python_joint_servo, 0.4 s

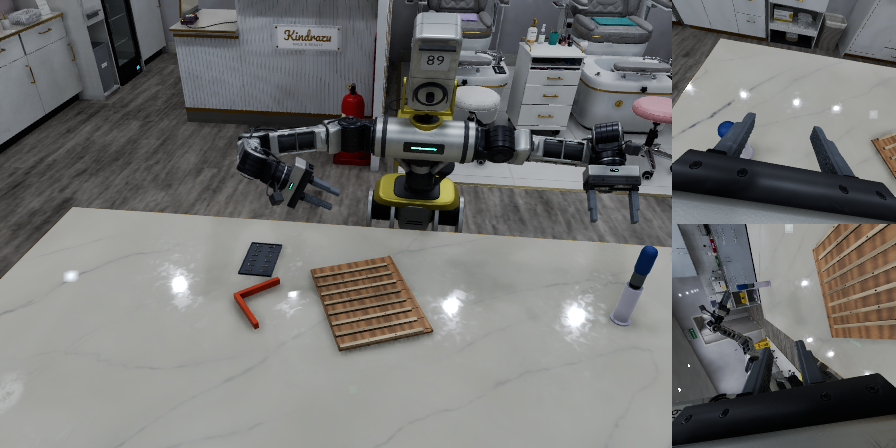R joints 90 66 -73 87 -30 87 -163, 427 -225 278, -12 89 -45, 14 -43 -89, 32. L joints 151 96 -116 119 -101 76 21, 437 431 295, 79 3 -61, -1 -100 -6, 75. Torso joints 286. Base. Camera 1492 -57 940, -82 -12 -57, -15 99 0
right.servo_j([1.577, 1.156, -1.273, 1.517, -0.523, 1.512, -2.849])
right.gripper.move(0.032)
left.servo_j([2.634, 1.671, -2.030, 2.069, -1.763, 1.320, 0.370])
left.gripper.move(0.075)
torso.move(0.286)
base.move(0.000, 0.000, 0.000)

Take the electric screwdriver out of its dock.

left.servo_j([2.575, 1.963, -1.966, 2.128, -1.905, 1.283, 0.292])
